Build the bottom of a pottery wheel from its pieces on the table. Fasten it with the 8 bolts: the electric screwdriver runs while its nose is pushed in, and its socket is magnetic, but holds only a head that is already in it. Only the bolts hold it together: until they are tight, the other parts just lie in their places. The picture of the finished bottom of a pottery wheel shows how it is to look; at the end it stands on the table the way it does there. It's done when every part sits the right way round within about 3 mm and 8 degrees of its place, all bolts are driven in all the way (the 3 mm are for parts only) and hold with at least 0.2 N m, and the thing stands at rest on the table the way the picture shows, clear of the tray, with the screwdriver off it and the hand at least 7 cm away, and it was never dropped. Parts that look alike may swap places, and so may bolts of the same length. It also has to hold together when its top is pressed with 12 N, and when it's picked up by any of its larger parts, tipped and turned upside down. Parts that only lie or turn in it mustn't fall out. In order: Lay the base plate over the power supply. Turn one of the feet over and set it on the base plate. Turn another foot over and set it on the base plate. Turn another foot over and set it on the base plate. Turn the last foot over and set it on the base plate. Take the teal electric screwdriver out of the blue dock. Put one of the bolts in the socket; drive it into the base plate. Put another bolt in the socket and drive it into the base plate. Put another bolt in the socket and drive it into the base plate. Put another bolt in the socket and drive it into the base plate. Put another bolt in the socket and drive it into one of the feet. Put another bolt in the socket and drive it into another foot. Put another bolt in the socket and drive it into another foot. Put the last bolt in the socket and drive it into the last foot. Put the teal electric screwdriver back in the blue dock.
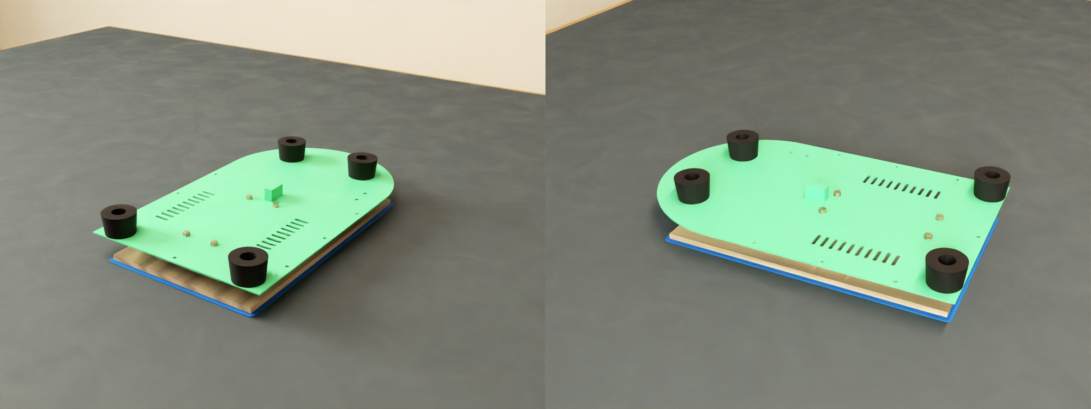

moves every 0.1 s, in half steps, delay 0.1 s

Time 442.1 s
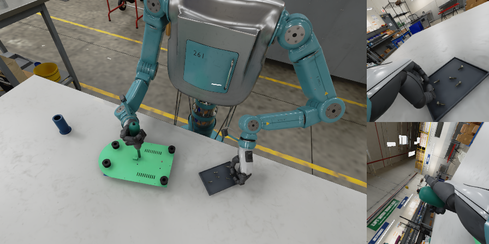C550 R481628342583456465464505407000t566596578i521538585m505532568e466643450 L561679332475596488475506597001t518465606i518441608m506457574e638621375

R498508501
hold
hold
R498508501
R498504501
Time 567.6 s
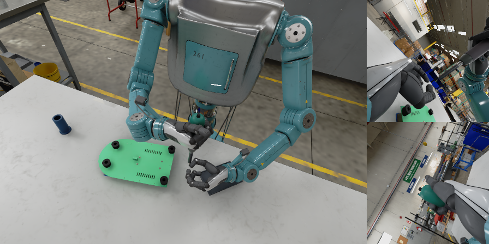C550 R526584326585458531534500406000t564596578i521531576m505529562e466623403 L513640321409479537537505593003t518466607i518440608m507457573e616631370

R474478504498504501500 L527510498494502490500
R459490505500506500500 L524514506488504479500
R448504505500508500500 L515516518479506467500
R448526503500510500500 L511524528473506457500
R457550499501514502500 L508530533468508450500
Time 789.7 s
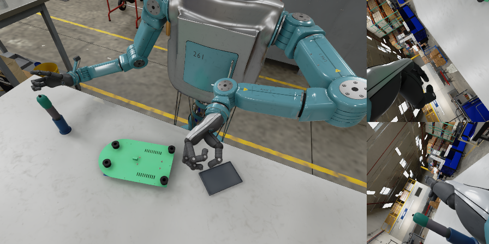C550 R375634401528460413405501469000t564595580i523580605m505584611e452638467 L521607303523525406597501524004t518466606i518439607m507457574e600574333

hold
hold
hold
hold
hold
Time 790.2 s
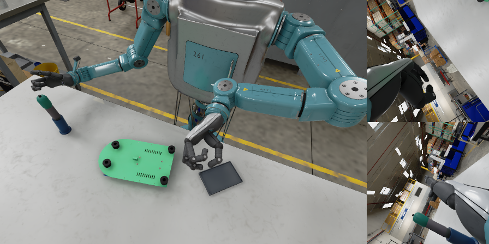C550 R375634401528460413405501469000t564595580i523580605m505584611e452638467 L521607303523525406597501524004t518466606i518439607m507457574e600574333

done
